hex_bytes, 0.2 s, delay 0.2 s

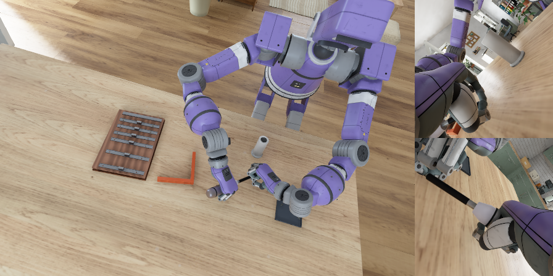R 158 873 378, -19 95 -23, 67 -5 -74, 0, tips 36 63 103, 20 36 70, 5 35 69, -9 32 64. L 273 876 468, -51 82 26, 33 46 -82, 0, tips 17 -40 106, 20 -52 108, 7 -45 62, -10 -43 56. Base. Camera 902, 11 81 58, 99 -13 0

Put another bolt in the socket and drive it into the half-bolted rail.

800800800800800800FFF80080080080080080080080080080080080080081680C4BC81677FFFF800800800800800800800800800800800800800800800
